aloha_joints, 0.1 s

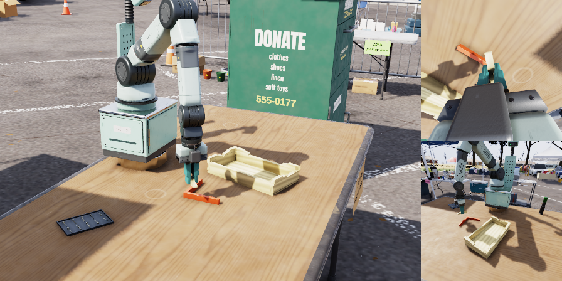R joints 28 45 -6 121 17 15 -3, 336 -246 84, 0 1 -100, -72 -70 0, 13. Camera 987 -1631 770, -37 87 -34, 92 39 2
[0.491, 0.789, -0.101, 2.109, 0.299, 0.258, -0.054, 0.14]

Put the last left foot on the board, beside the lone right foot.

[0.330, 0.798, -0.161, 2.049, 0.383, 0.323, 0.126, 0.00]
